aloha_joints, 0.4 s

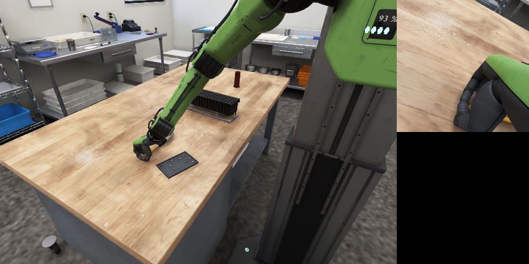R joints -35 45 55 -26 123, 93 -650 -1, 13 -2 -99, -9 -100 1, 0, tips 19 39 106, 19 51 108, 6 44 64, -10 42 57. Torso joints 852. Base. Camera 580 -59 606, -71 -45 -54, -53 85 0
[-0.604, 0.783, 0.965, -0.458, 2.139, 0.00, 0.019, 0.039, 0.106, 0.019, 0.051, 0.108, 0.006, 0.044, 0.064, -0.010, 0.042, 0.057, 0.852, 0.000, 0.000, 0.000]

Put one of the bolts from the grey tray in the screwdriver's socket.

[-0.623, 0.790, 0.996, -0.481, 2.124, 0.00, 0.018, 0.043, 0.104, 0.020, 0.049, 0.106, 0.006, 0.044, 0.065, -0.010, 0.042, 0.057, 0.852, 0.000, 0.000, -0.001]
